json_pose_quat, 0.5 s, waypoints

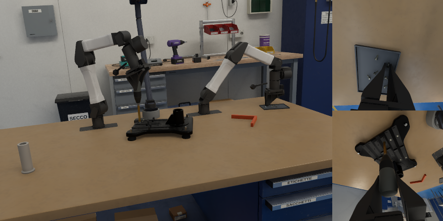R 214 -97 980, 23 31 -92, -80 60 0, 37. L 91 684 775, 0 1 -100, -96 27 0, 11. Camera 1686 -300 1251, -94 22 -26, 24 97 -6
{"right": {"position": [0.214, -0.097, 0.980], "rotation": [0.177, -0.437, 0.877, 0.088], "gripper": 0.037}, "left": {"position": [0.091, 0.684, 0.775], "rotation": [0.004, -0.604, 0.797, 0.002], "gripper": 0.011}}

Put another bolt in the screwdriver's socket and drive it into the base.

{"right": {"position": [0.214, -0.097, 0.978], "rotation": [0.176, -0.437, 0.878, 0.087], "gripper": 0.027}}
